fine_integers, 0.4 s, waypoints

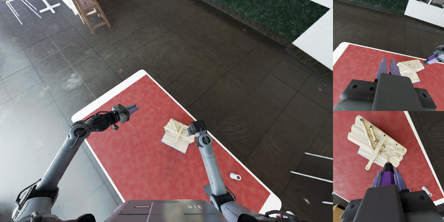R 361 -177 305, 1 0 -100, 28 -96 0, 31. L 480 190 504, 60 -60 -53, -71 -71 0, 13. Base. Head 0 69. Camera 216 0 1125, 36 0 -93, 0 -100 0
36113,-17707,30481,-31089,-4460,-184,3142,48019,19000,50360,22737,-9448,12654,1317,0,0,0,-11,11997

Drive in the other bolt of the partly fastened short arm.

37580,-21241,33245,-31078,-4435,74,2146,48021,18984,50371,22737,-9447,12657,1317,-14,-7,-3,8,11994
